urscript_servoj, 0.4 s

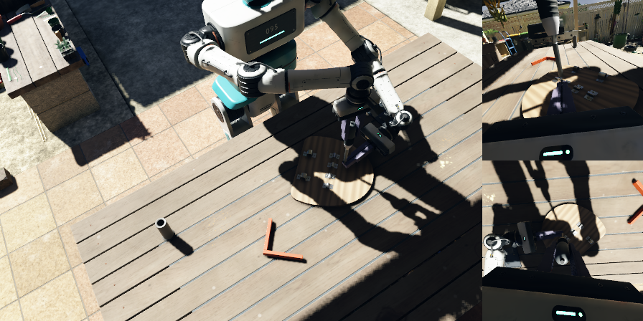R joints 101 -5 -95 51 -78 92 68, 535 40 236, -1 0 -100, -22 -98 0, 31. L joints 41 23 -44 47 -57 74 -104, 530 51 50, 0 -97 -25, -100 0 0, 2. Torso joints 362. Base. Camera 1113 -584 1287, -54 21 -81, 51 85 -12
servoj([1.7541, -0.0809, -1.6606, 0.8942, -1.3573, 1.6106, 1.1932]) # right
rq_move(193) # right
servoj([0.7120, 0.3977, -0.7745, 0.8186, -0.9929, 1.3002, -1.8071]) # left
rq_move(251) # left
set_torso([0.362])
set_base([0.000, 0.000, 0.0000])

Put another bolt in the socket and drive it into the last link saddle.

servoj([1.7539, -0.0846, -1.6637, 0.8976, -1.3600, 1.6025, 1.2440]) # right
rq_move(212) # right
rq_move(255) # left
set_base([0.000, 0.000, -0.0004])
